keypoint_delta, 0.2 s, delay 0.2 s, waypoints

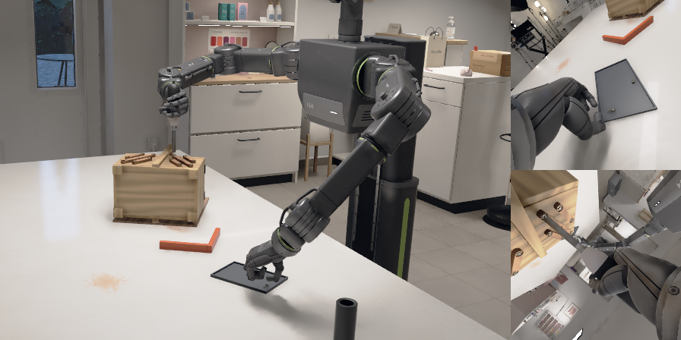R -233 326 1792, -40 18 -90, 91 16 -38, 0, tips 13 39 102, 16 47 104, 4 28 97, -11 39 103, -24 40 91. L 42 596 1308, 6 98 21, 96 0 -28, 4, tips 14 -28 90, 15 -51 92, 5 -37 62, -8 -34 55, -18 -33 50. Base. Camera 622, 1 26 97, 100 -4 0

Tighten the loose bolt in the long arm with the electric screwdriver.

R501504499500503501500503501t497512495i501490497m500499500l501498499 L500500499496501502505501499t500498500i500500500m500500499r500500500l500500499 B500500500
